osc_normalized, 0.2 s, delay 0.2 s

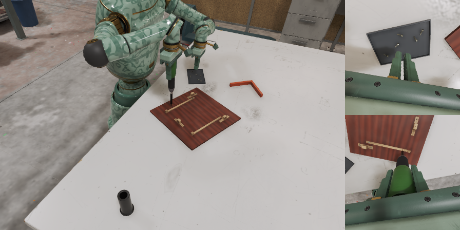R 423 -276 213, -1 0 -100, -1 -100 0, 36. L 415 60 64, -4 -10 -99, 7 -99 10, 7. Base. Camera 815 -1074 792, -32 66 -68, 90 44 0

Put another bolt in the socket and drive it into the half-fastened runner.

[0.000, 0.000, 0.000, 0.000, 0.000, 0.000, 0.99, -0.007, 0.024, -0.063, 0.041, -0.026, -0.213, 0.84, 0.000, 0.000, 0.000]
